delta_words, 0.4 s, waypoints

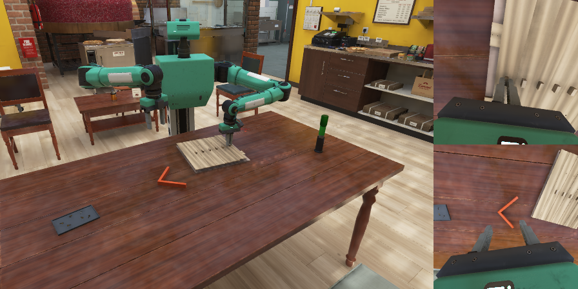R -256 476 1143, 0 100 0, 64 0 77, 60. L 75 707 1428, 0 100 0, -91 0 -42, 7. Base. Camera 747, 0 45 89, 100 -1 0

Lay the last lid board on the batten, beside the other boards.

R right 0 tipaway 0 L right 1 down 3 away 1 close 7 B500500500
